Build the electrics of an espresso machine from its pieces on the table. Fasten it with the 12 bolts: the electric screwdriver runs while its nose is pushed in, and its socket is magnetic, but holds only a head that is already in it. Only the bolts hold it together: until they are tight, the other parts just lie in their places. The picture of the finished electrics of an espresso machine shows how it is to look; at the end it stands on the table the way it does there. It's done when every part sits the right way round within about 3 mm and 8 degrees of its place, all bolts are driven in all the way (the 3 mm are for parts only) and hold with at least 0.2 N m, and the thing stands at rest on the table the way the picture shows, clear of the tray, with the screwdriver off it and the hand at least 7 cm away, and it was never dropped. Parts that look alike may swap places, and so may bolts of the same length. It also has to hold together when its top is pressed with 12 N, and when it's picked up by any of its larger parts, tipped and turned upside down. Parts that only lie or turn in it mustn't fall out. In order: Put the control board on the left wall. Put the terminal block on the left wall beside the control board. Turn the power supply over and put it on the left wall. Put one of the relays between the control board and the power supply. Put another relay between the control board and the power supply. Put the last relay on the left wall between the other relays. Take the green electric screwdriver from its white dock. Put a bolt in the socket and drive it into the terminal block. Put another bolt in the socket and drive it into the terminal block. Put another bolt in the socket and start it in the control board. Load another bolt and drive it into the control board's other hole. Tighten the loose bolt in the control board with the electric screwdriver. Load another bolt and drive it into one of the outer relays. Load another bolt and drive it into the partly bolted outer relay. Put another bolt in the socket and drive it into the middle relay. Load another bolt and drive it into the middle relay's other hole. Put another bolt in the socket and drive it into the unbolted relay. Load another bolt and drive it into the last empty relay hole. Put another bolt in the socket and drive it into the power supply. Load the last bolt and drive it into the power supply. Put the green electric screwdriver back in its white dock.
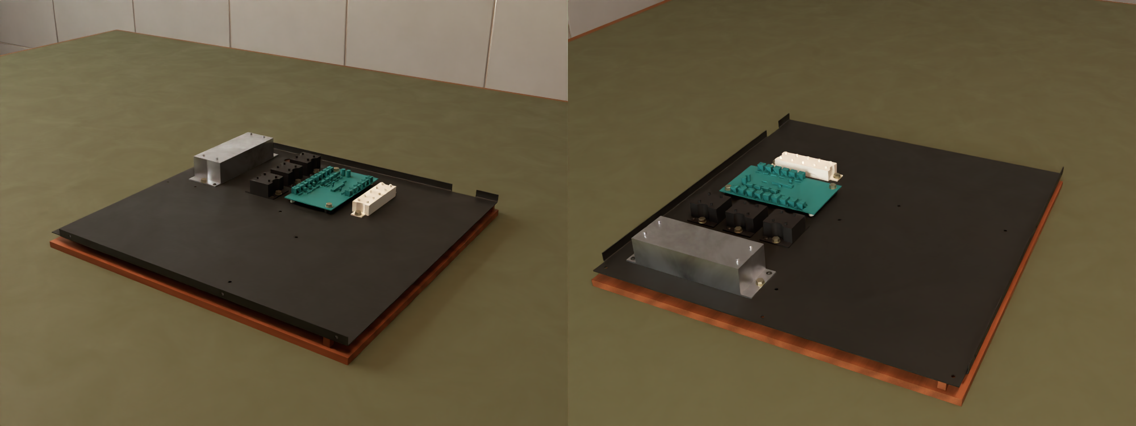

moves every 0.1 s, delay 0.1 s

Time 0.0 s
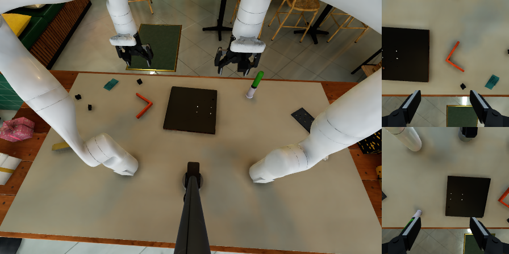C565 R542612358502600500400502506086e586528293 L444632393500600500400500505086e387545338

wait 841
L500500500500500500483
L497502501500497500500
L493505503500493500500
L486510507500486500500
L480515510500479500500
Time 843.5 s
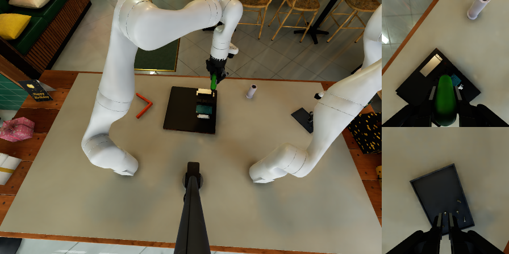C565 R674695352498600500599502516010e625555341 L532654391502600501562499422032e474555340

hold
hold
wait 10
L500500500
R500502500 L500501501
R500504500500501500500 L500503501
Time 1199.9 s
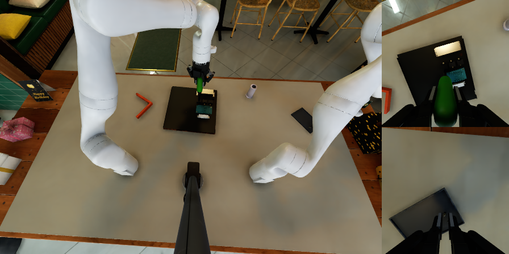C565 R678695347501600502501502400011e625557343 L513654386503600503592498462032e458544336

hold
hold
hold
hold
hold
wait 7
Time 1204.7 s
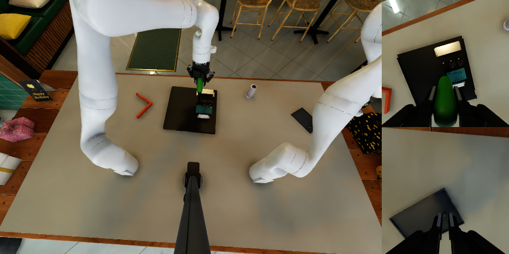C565 R678695347501600502501502400011e625557343 L513654386503600503592498462032e458544336

hold
hold
hold
hold
hold
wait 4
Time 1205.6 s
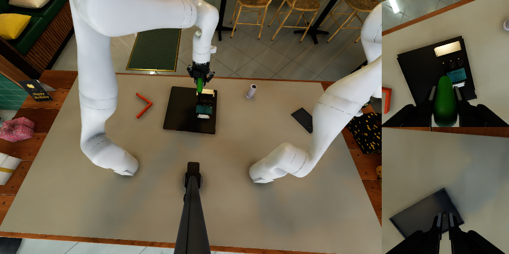C565 R678695347501600502501502400011e625557343 L513654386503600503592498462032e458544336

hold
hold
hold
hold
hold
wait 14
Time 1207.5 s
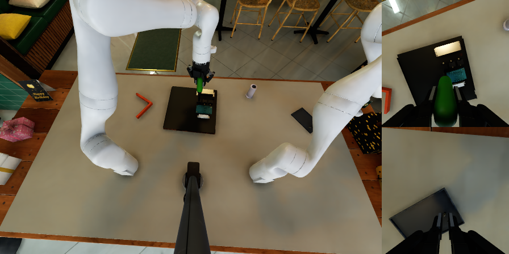C565 R678695347501600502501502400011e625557343 L513654386503600503592498462032e458544336

hold
hold
hold
hold
hold
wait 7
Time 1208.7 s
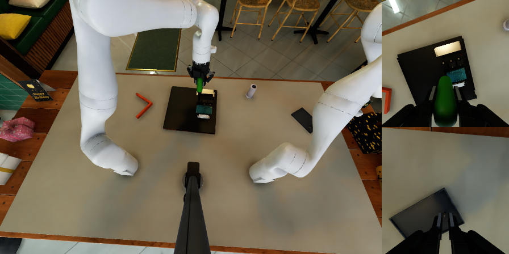C565 R678695347501600502501502400011e625557343 L513654386503600503592498462032e458544336

hold
hold
hold
hold
hold
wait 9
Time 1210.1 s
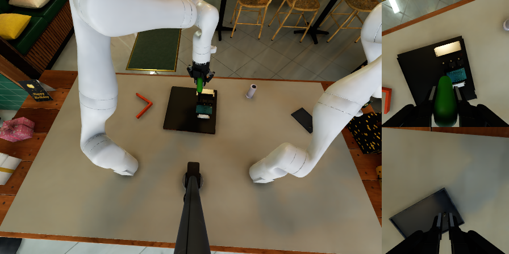C565 R678695347501600502501502400011e625557343 L513654386503600503592498462032e458544336

hold
hold
hold
hold
hold
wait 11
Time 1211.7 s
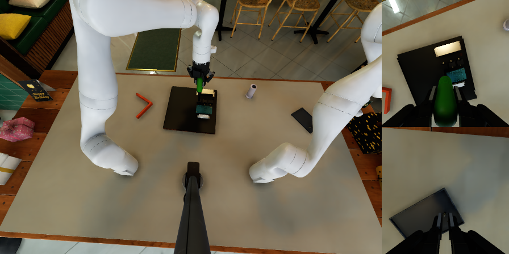C565 R678695347501600502501502400011e625557343 L513654386503600503592498462032e458544336

hold
hold
hold
hold
hold
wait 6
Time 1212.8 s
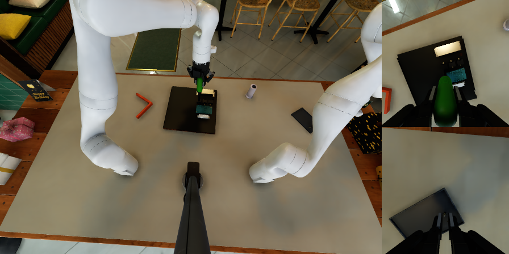C565 R678695347501600502501502400011e625557343 L513654386503600503592498462032e458544336

hold
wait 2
R500501500 L500500500
R500503500 L500501500
R500506500 L500505499
R500509500 L500508499
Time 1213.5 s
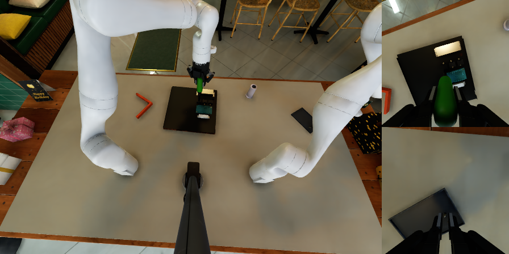C565 R678696347501600502501502400011e626557343 L513655386503600503592498462032e458544336

R500510500500499500500 L500509499
R499510500 L500507500
R500507501 L500505500
R500505501 L499503500
L500501501
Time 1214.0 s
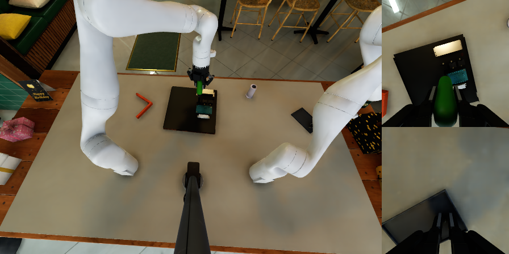C565 R678700347500600502502502400011e628560344 L513659386503600503592499462032e459545337

R500502500 L500501501
R500502500500500500494 L500502500
R500502500500500500494 L500503500
L500503500
hold
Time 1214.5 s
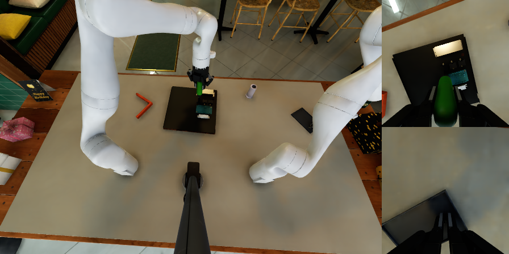C565 R678700347500600502502502400006e628560345 L513661386503600503592498462032e459546338

R499502500 L500500500
hold
R500502501
R500501501
R502500503
R504500505
R505499506
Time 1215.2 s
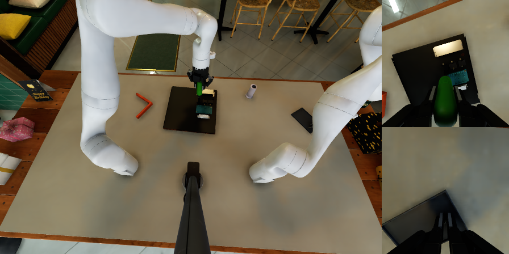C565 R679700348500600502502502400006e628560345 L513661386503600503592498462032e459546338

R506499505
R506499505
R504500503
R502501502500500500505
hold
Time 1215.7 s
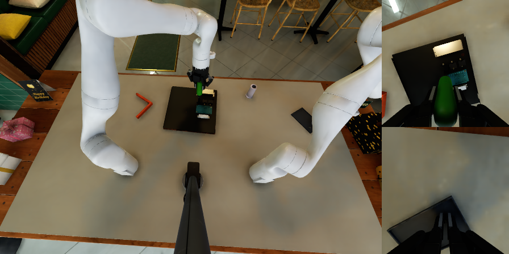C565 R681700350500600502502502400006e629562346 L513661386503600503592498462032e459546338

hold
hold
R499500500e496501503
R497499500
R494500500
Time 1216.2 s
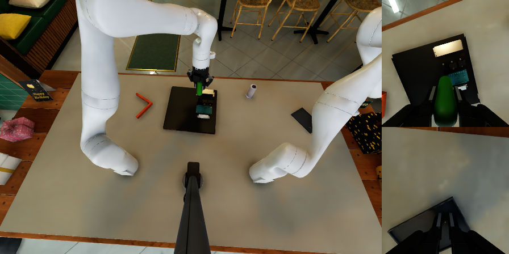C565 R682700350501600502502502400012e629562347 L513661386503600503592498462032e459546338

R492499500
R491499500
R493499500
hold
R498500500
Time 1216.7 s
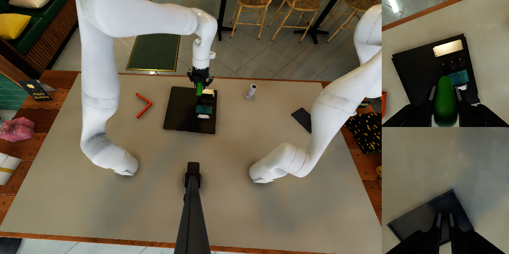C565 R678700350501600502502502400012e626561347 L513661386503600503592498462032e459546338

R499500500
hold
hold
hold
hold
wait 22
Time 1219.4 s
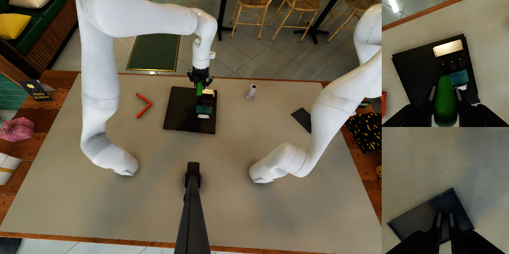C565 R677700350501600502502502400012e626561347 L513661386503600503592498462032e459546338

hold
R500500500500503500500 L500500500
R500500500500507500500 L501502500
R500501501500511500500 L500503500
R500502502500514500500 L500505500
R500502502500513500500 L499506500
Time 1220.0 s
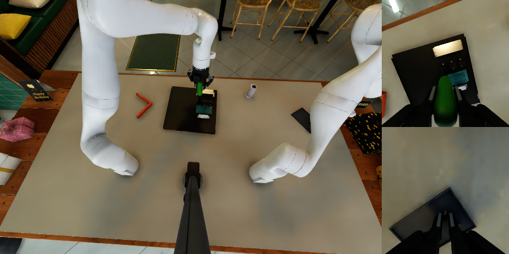C565 R678700351501600502489502401012e625561348 L513662386503600503592499462032e460546338

R500501501500510500500
L500505500
R500502500
R500502500500500500500 L500505500
hold
